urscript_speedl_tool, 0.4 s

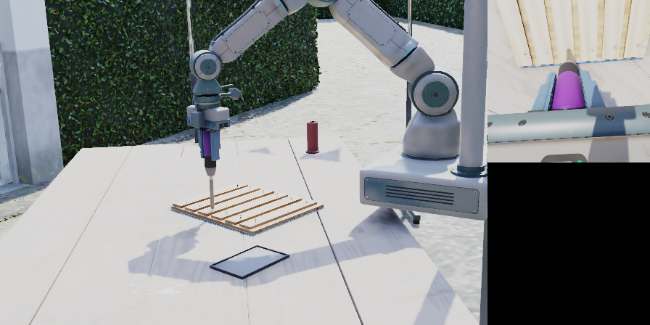R -104 410 1681, -1 100 -1, 70 0 -71, 31. Base. Camera 574, -1 25 97, 100 4 0

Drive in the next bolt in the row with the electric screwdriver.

speedl(in_tool([-0.001, -0.001, 0.002, 0.00, 0.00, 0.00]), a=5)
rq_move(252)
set_base([0.000, 0.000, 0.000])
